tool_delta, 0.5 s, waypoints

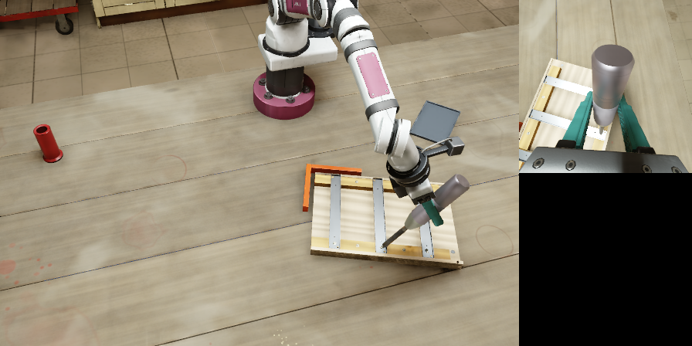R 333 767 599, 50 86 6, 8 2 -100, 36. Camera 1668, 0 74 67, 100 0 0

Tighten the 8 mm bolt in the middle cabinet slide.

R498501500500500500464
